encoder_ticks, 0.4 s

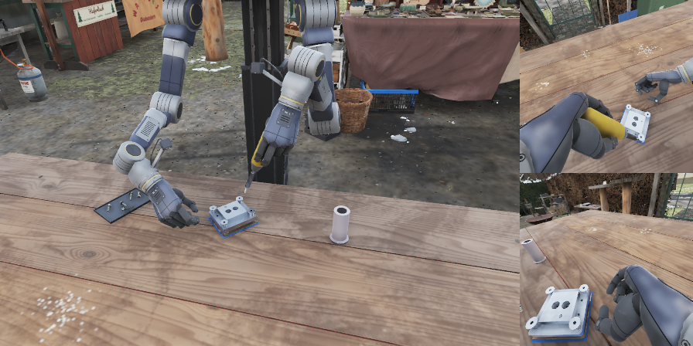R joints 12 32 -24 54 65 -65 -24, 542 -18 55, -33 58 -74, 87 50 0, 11, tips 18 28 107, 18 66 108, 6 43 74, -10 40 66, -21 39 59. L joints 23 27 -22 110 29 -106 27, 457 142 217, -22 -40 -89, -97 -3 25, 24, tips 16 -26 125, 24 -66 125, 5 -65 124, -10 -43 56, -21 -42 51. Torso joints 620. Base. Camera 1216 359 662, -81 -24 -54, -26 96 -4
2182,2410,1775,2657,2792,1306,1779,11,18,28,107,18,66,108,6,43,74,-10,40,66,-21,39,59,2307,2352,1794,3296,2374,838,2352,24,16,-26,125,24,-66,125,5,-65,124,-10,-43,56,-21,-42,51,620,0,0,2048

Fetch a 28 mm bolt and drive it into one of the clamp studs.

2182,2410,1775,2659,2791,1305,1780,11,18,29,106,18,66,108,6,43,74,-10,40,65,-21,39,59,2289,2406,1711,3306,2361,869,2168,9,19,-50,117,21,-51,119,5,-50,116,-11,-43,56,-21,-42,51,620,0,0,2048
